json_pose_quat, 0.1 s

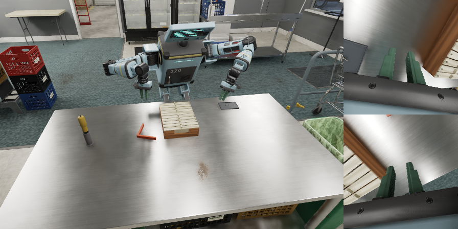R 409 -370 940, 1 -1 -100, -49 -87 0, 22. L 503 193 889, 14 -42 -90, 7 -90 43, 21. Base. Camera 1619 -505 1681, -77 21 -60, 27 96 0
{"right": {"position": [0.409, -0.370, 0.940], "rotation": [0.004, 0.968, -0.252, 0.007], "gripper": 0.022}, "left": {"position": [0.503, 0.193, 0.889], "rotation": [0.220, 0.972, 0.047, 0.062], "gripper": 0.021}, "base": [0.000, 0.000, 0.000]}

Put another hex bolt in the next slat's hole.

{"right": {"position": [0.409, -0.369, 0.939]}, "left": {"position": [0.482, 0.235, 0.883], "rotation": [0.127, 0.975, 0.181, 0.017]}}
